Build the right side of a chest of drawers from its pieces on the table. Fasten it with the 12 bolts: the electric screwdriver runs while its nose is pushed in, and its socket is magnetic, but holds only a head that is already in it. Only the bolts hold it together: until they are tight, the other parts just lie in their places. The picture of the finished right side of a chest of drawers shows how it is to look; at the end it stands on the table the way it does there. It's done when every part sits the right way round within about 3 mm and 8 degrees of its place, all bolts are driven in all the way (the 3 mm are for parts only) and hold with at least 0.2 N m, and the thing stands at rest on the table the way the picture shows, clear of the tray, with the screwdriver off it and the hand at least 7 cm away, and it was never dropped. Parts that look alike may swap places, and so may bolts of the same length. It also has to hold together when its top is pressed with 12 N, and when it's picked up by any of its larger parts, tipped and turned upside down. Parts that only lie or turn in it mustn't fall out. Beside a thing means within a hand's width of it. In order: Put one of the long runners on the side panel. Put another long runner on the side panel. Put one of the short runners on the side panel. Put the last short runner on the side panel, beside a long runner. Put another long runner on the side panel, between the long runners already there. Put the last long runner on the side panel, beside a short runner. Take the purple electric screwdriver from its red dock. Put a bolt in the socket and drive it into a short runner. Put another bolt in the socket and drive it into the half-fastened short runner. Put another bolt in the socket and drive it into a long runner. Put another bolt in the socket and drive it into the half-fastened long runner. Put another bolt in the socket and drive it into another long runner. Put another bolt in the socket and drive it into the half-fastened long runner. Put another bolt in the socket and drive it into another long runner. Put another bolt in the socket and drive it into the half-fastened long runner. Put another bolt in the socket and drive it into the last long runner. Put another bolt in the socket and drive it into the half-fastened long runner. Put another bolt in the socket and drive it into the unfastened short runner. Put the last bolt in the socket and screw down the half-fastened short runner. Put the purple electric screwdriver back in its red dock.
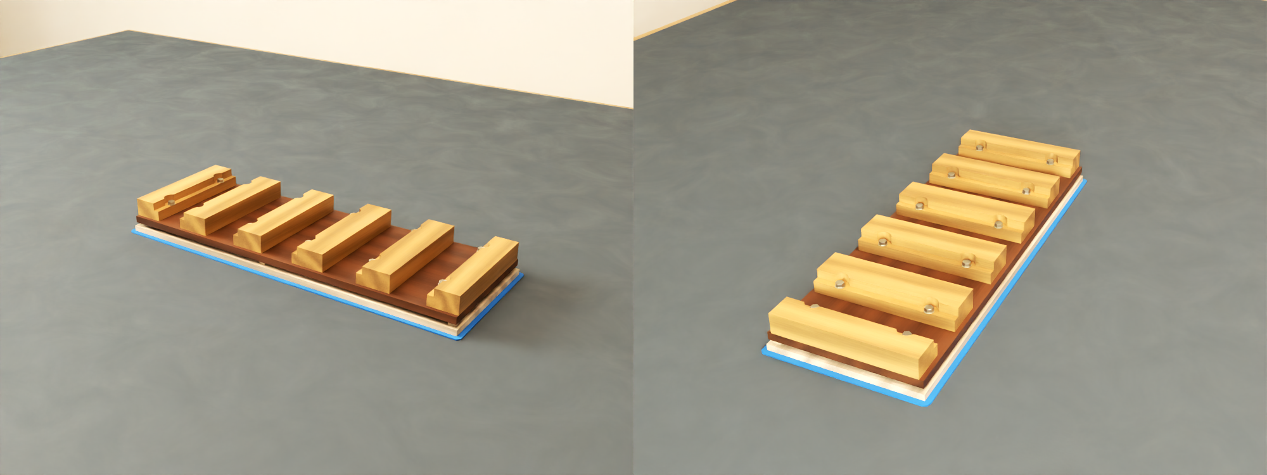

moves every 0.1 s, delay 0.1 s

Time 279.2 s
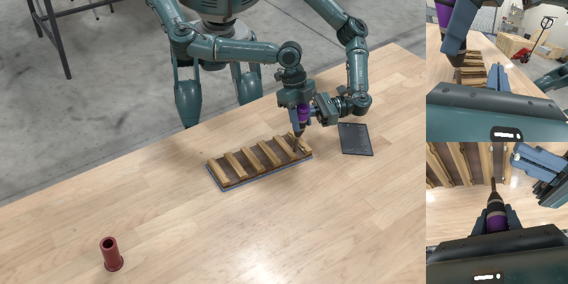C545 R565706476524592468579501562036e479660516 L560713500402508484484501599002e619687579

hold
hold
hold
R499506500
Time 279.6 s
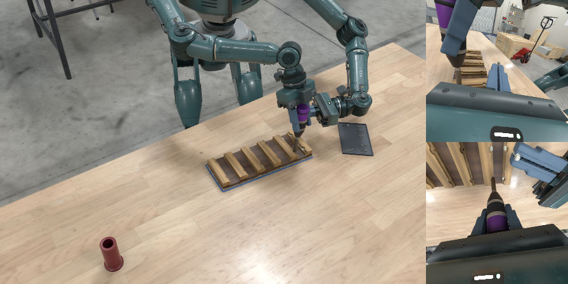C545 R565706476524592468579500562036e479660516 L560713500402508484484501599002e619687579

hold
hold
R499506499
hold
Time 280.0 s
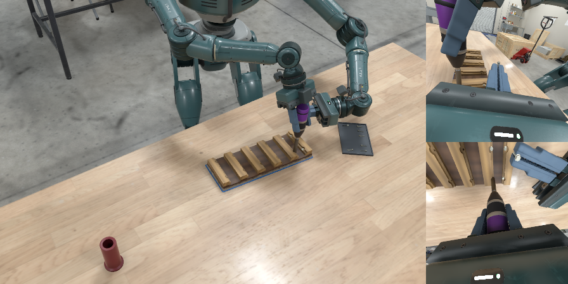C545 R565706476525592468579500562036e479660516 L560713500402508484484501599002e619687579

L500501500
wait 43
R499503500
R499500500
R500498500
